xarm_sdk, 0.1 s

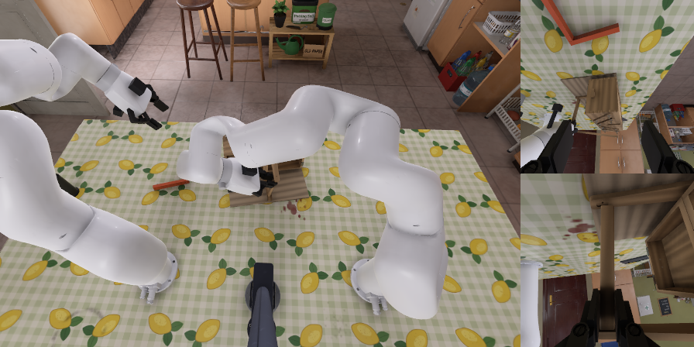R 315 -6 149, 20 -80 -56, 98 15 14, 16. L 479 353 256, 0 -57 -82, 100 0 0, 75. Camera -89 3 796, 55 2 -83, 4 -100 0
right.set_servo_cartesian([315.2, -5.9, 149.2, 166.2, 54.8, 87.5])
right.set_gripper_position(153)
left.set_servo_cartesian([478.6, 352.7, 255.8, 179.9, 34.9, 89.9])
left.set_gripper_position(718)

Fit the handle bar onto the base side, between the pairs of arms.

right.set_servo_cartesian([314.1, -5.9, 146.5, 166.1, 55.1, 87.7])
right.set_gripper_position(2)
